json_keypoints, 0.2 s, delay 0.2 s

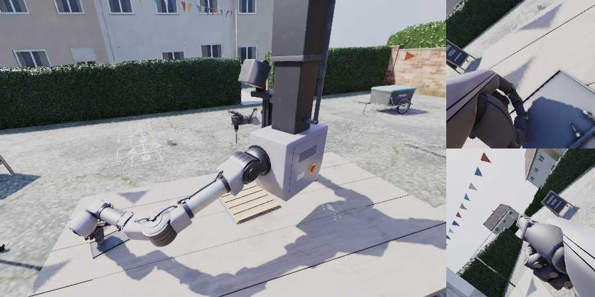R 572 -186 349, -30 95 6, 95 29 9, 0, tips 55 99 78, 21 35 63, 5 32 58, -11 29 54, -26 36 66. L 433 718 13, 0 0 -100, -99 12 0, 0, tips 16 -41 107, 21 -52 109, 5 -44 66, -12 -42 59, -27 -39 53. Base. Camera -436 682 734, 72 -56 -41, -63 -78 -5
{"right": {"points": [607.1, -300.6, 341.8, 562.1, -189.1, 348.0, 581.2, -183.3, 349.8], "thumb": [55.1, 99.5, 77.7], "index": [21.0, 34.7, 63.5], "middle": [5.0, 31.5, 58.4], "ring": [-10.6, 29.1, 53.6], "little": [-26.5, 35.5, 65.7]}, "left": {"points": [433.1, 717.9, 133.0, 423.4, 719.4, 13.0, 443.2, 717.1, 13.0], "thumb": [15.8, -40.9, 107.4], "index": [21.4, -52.4, 108.9], "middle": [5.0, -44.5, 66.2], "ring": [-11.6, -41.7, 59.2], "little": [-27.5, -39.2, 53.5]}, "base": [0.0, 0.0, 0.000]}

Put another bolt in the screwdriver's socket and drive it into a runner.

{"right": {"points": [607.3, -300.8, 342.7, 562.3, -189.2, 348.4, 581.4, -183.4, 350.2], "thumb": [54.9, 99.6, 77.7], "index": [21.0, 37.1, 61.0], "middle": [5.0, 35.7, 56.4], "ring": [-10.6, 30.8, 51.1], "little": [-26.6, 35.9, 63.3]}, "left": {"points": [433.8, 717.4, 155.6, 424.1, 718.9, 35.6, 444.0, 716.6, 35.6], "thumb": [16.8, -43.9, 106.4], "index": [21.4, -48.9, 106.8], "middle": [5.0, -43.5, 67.1], "ring": [-11.6, -41.7, 59.6], "little": [-27.5, -39.5, 53.2]}, "base": [0.1, 0.0, 0.000]}
